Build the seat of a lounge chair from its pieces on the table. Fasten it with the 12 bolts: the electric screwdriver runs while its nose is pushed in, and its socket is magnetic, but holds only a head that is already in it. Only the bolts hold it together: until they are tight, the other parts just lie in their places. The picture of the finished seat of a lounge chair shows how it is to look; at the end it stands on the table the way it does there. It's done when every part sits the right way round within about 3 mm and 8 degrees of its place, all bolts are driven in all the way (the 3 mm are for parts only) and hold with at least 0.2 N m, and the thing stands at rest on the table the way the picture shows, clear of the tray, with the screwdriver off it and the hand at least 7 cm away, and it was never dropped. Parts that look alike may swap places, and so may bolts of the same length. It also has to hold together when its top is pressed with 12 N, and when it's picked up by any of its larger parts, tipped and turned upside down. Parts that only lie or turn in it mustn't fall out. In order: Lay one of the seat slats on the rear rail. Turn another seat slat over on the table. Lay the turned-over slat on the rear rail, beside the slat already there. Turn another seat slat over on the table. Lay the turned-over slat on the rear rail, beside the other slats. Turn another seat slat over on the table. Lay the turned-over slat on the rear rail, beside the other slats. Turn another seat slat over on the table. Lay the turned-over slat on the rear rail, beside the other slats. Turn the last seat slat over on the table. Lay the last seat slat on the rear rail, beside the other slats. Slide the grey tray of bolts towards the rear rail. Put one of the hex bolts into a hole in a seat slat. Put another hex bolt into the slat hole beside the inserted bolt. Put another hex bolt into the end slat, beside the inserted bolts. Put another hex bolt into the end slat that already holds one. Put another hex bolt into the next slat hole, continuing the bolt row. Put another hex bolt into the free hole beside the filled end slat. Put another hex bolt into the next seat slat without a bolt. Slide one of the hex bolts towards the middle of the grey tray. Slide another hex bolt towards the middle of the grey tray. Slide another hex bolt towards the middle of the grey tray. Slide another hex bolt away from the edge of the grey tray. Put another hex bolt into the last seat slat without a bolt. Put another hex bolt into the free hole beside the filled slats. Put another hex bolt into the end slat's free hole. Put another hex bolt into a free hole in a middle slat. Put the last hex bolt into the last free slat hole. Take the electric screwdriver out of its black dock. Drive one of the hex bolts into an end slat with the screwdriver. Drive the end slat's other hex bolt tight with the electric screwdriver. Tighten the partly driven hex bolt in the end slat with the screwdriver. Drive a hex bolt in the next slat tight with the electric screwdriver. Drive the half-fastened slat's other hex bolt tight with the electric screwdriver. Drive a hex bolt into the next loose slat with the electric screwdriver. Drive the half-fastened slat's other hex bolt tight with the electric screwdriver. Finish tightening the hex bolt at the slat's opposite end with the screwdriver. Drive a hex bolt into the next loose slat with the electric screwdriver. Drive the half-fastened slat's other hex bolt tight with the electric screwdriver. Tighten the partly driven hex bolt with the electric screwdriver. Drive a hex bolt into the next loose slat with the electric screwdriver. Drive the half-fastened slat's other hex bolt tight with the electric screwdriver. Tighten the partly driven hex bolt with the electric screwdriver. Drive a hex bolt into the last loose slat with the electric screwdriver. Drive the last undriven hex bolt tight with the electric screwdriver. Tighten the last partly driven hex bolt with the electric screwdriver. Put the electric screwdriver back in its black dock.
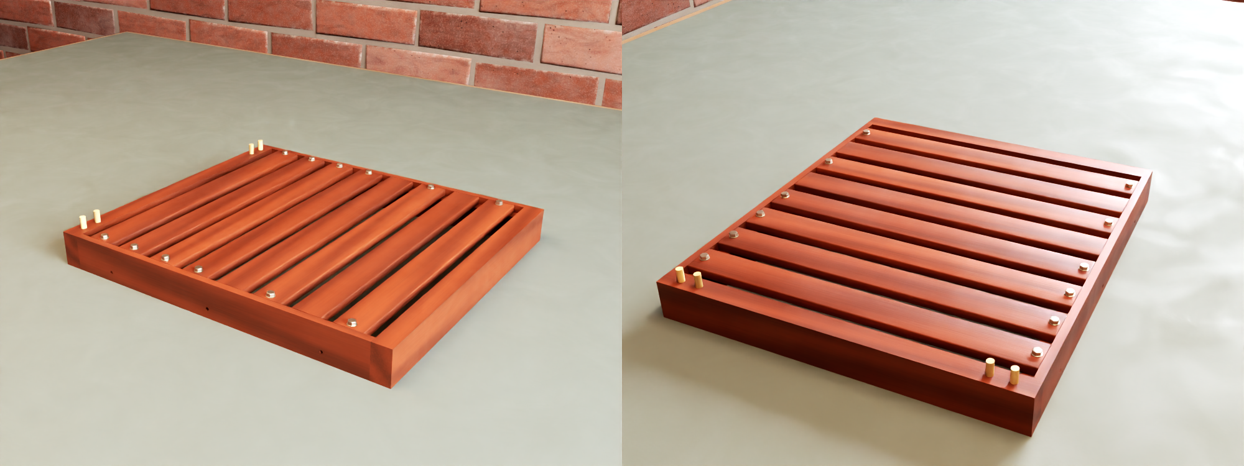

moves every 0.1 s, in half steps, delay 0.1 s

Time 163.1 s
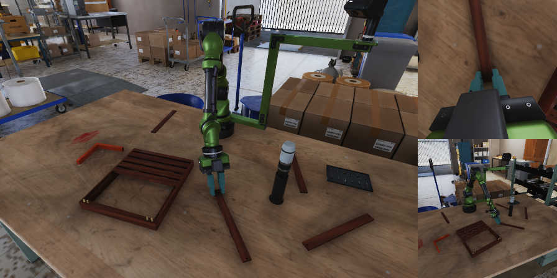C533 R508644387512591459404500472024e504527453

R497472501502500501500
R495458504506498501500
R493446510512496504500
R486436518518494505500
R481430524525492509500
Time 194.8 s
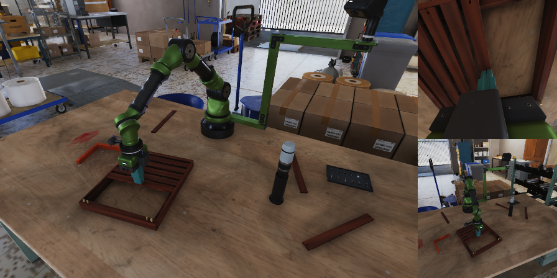C533 R440639395500600500470500405001e477540449

R497500501
R497500501
R497500501
R497500501
hold
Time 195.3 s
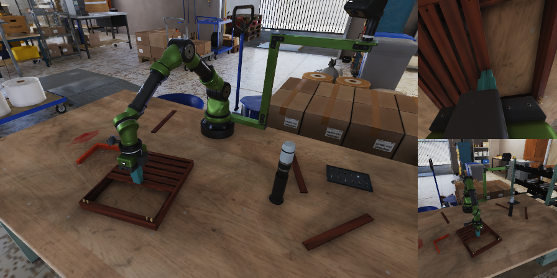C533 R439639395500600500470500405001e477540449

hold
R500500500500500500529
hold
hold
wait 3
R499500502
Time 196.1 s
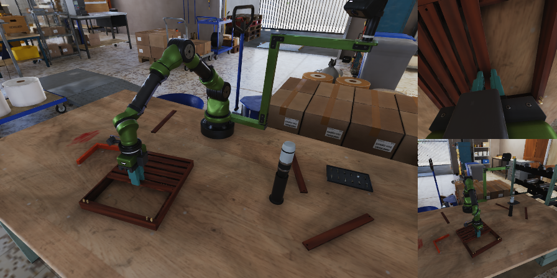C533 R439639395500600500470500405024e477540449

hold
hold
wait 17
R501500498
R504500497
R505500498
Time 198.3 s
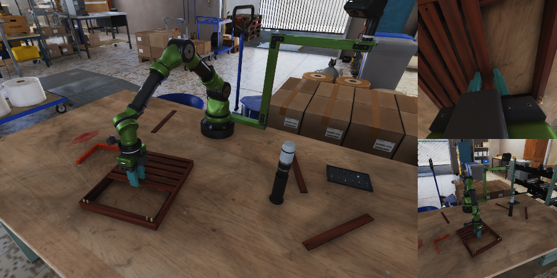C533 R439639395500600500470500405029e477540449

R507500499
R506500497
R504500497
R503500499
R502500501500500500497
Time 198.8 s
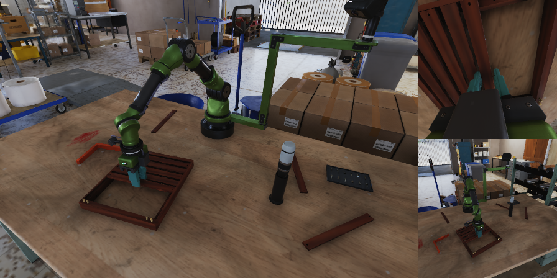C533 R440639394500600500470500405029e477540449

hold
R500500500
hold
R500500500500500500497
hold
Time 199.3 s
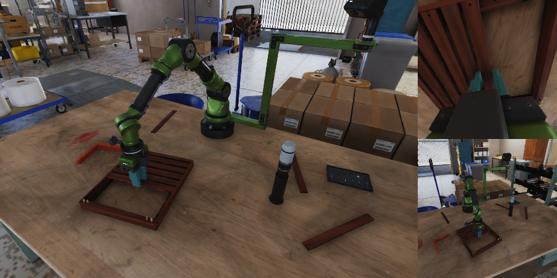C533 R440639395500600500470500405026e477540449

R500500500500500500497
hold
R500500500500500500497
hold
R500500500500500500497
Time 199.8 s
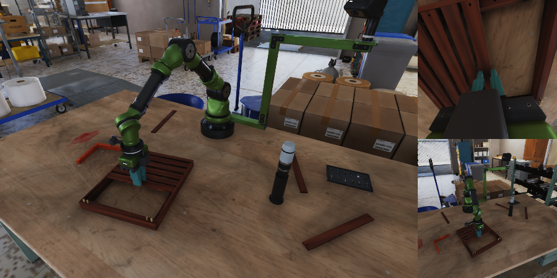C533 R440639395500600500470500405017e477540449

hold
R500500500500500500497
hold
R500500500500500500497
hold
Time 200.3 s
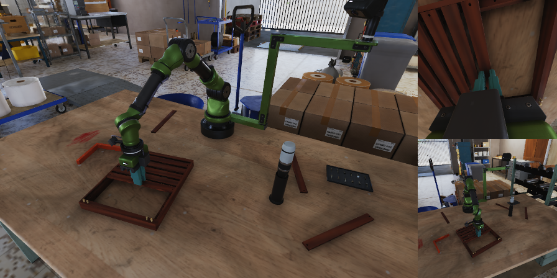C533 R440639395500600500470500405011e477540449

R500500500500500500497
hold
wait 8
R498500499
hold
hold
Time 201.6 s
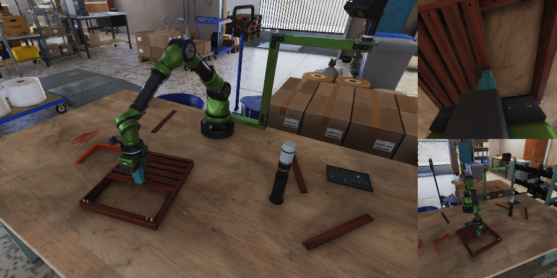C533 R440639394500600500470500405000e477540449

hold
R497500501
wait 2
R499500502
R497500501
hold
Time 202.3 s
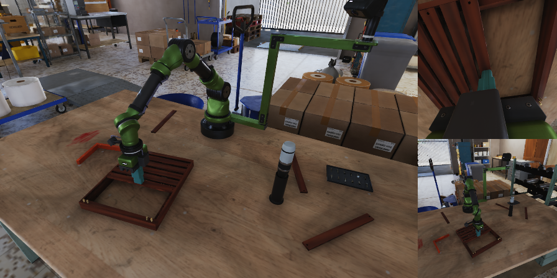C533 R440639395500600500470500405000e477540449

R498500499
R497500501
R497500501
R497500501
R497500501
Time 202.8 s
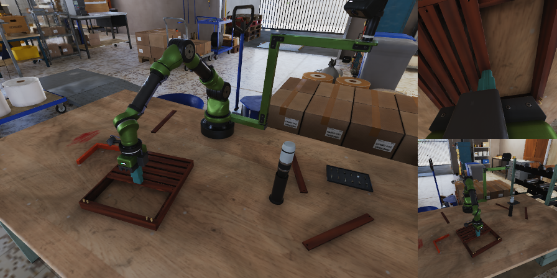C533 R439639395500600500470500405000e477540449

hold
R499500502
R501500503500500500530
hold
hold
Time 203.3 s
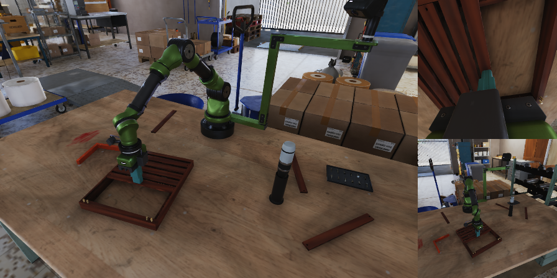C533 R439639395500600500470500405000e477540449

hold
hold
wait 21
R501500498
hold
R505498498
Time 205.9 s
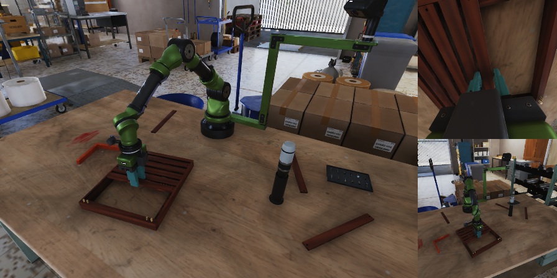C533 R439639395500600500470500405030e477540449

R507500499
R505500498
R504500497
hold
hold
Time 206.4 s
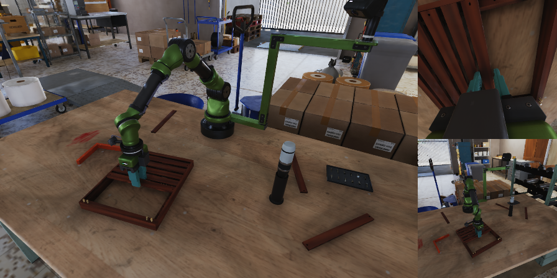C533 R440638394500600500470500405030e477540449

R500500500500500500497
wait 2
R500500500500500500497
R500500500500500500497
hold
R500500500500500500497
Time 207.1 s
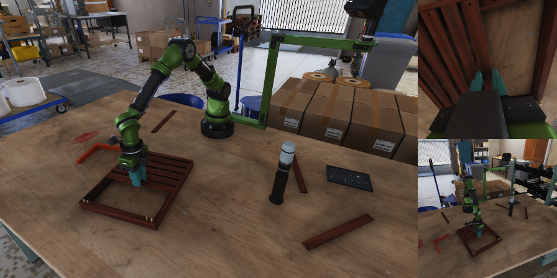C533 R440638394500600500470500405024e477540449

hold
R500500500500500500497
hold
R500500500500500500497
hold
